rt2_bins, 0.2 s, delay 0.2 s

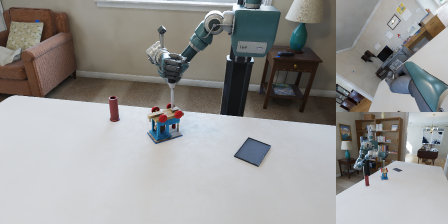R 496 -250 314, 35 94 -5, 94 -34 4, 0, tips 36 65 102, 21 41 65, 6 39 66, -9 33 65, -22 31 65. Base. Camera 1398 -189 662, -85 -13 -51, -16 99 1

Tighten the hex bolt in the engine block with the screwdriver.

0 128 128 128 127 128 128 255 128 128 128 128 128 128 128 128 128 127 128 128 128 128 128 128 128 128
